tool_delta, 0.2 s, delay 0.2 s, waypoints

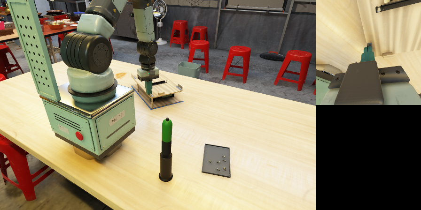R -50 491 954, 0 100 0, 91 0 42, 0. Camera 579, 0 51 86, 100 1 0

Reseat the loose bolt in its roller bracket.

R499500501500500499501
